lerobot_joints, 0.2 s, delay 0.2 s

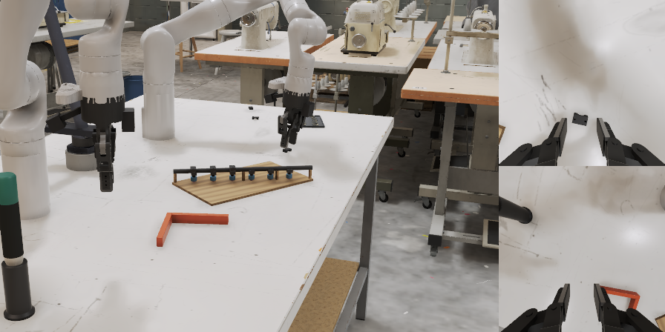R joints 3 15 37 121 -12 48 68, 349 -481 931, 0 0 -100, -45 89 -1, 34. L joints -35 64 -68 103 61 71 139, 473 322 801, -14 4 -99, 24 97 0, 42. Camera 946 -1486 1326, -30 90 -31, 95 32 1
{"right_j1.pos": 2.9, "right_j2.pos": 14.6, "right_j3.pos": 37.3, "right_j4.pos": 121.2, "right_j5.pos": -11.9, "right_j6.pos": 47.6, "right_j7.pos": 68.5, "right_grip.pos": 40, "left_j1.pos": -35.1, "left_j2.pos": 64.4, "left_j3.pos": -68.2, "left_j4.pos": 102.5, "left_j5.pos": 61.4, "left_j6.pos": 71.2, "left_j7.pos": 138.9, "left_grip.pos": 50}

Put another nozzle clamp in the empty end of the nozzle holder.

{"right_j1.pos": 2.9, "right_j2.pos": 14.5, "right_j3.pos": 37.3, "right_j4.pos": 121.2, "right_j5.pos": -11.9, "right_j6.pos": 47.6, "right_j7.pos": 68.4, "right_grip.pos": 40, "left_j1.pos": -38.6, "left_j2.pos": 63.2, "left_j3.pos": -70.2, "left_j4.pos": 110.5, "left_j5.pos": 68.8, "left_j6.pos": 64.8, "left_j7.pos": 143.1, "left_grip.pos": 50}
